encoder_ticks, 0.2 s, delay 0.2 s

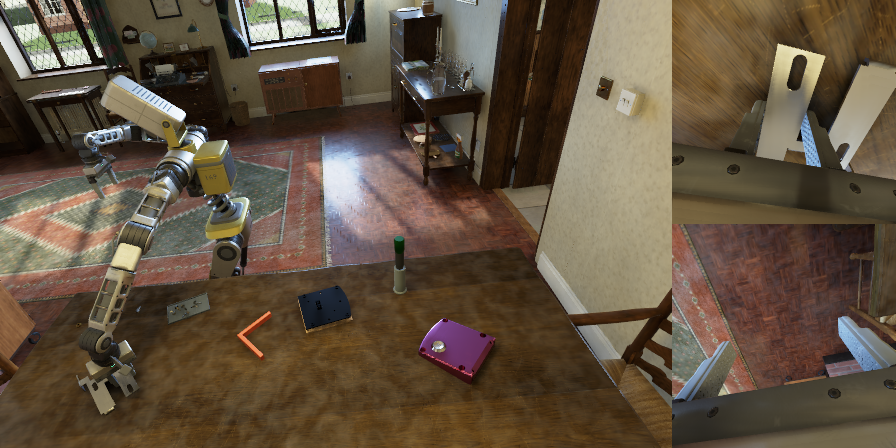R joints 98 15 -78 93 -81 104 -99, 403 -6 321, -1 0 -100, 1 100 0, 110. L joints 76 93 -135 47 -30 56 -120, 162 710 28, 12 -13 -98, 76 65 0, 39. Torso joints 419. Base. Camera -557 1423 987, 2 -82 -57, -99 5 -11
3168,2215,1160,3111,1131,3226,922,110,2917,3106,514,2585,1706,2689,682,39,419,0,0,2048

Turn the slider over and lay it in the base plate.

3163,2217,1157,3115,1126,3222,923,110,2930,3210,720,2677,1459,2769,802,29,423,0,0,2048
